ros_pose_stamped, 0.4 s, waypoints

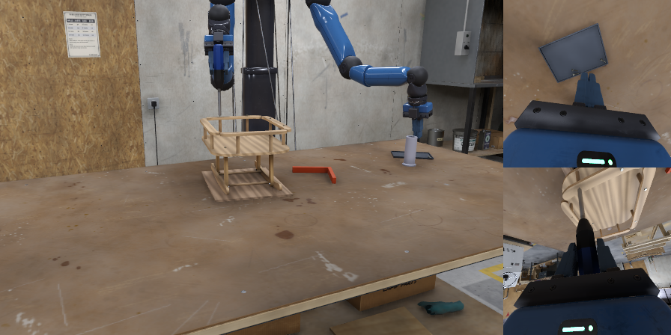R 574 -321 346, 61 -13 -78, 21 98 1, 36. L 566 446 95, -6 17 -98, 82 57 5, 2. Base. Camera 1982 -561 406, -94 23 -26, 24 97 0
right_pose: {position: {x: 0.5742, y: -0.3205, z: 0.3464}, orientation: {x: 0.102, y: 0.938, z: -0.032, w: 0.330}}
right_gripper: {position: 0.0363}
left_pose: {position: {x: 0.5662, y: 0.4460, z: 0.0945}, orientation: {x: -0.462, y: -0.882, z: -0.061, w: 0.068}}
left_gripper: {position: 0.0016}
base: {forward: 0.0000, left: 0.0000, turn_left: 0.000}

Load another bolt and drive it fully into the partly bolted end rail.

right_pose: {position: {x: 0.5754, y: -0.3206, z: 0.3417}, orientation: {x: 0.102, y: 0.939, z: -0.032, w: 0.326}}
right_gripper: {position: 0.0003}
left_pose: {position: {x: 0.5973, y: 0.3600, z: 0.1371}, orientation: {x: -0.501, y: -0.864, z: -0.048, w: -0.026}}
left_gripper: {position: 0.0000}
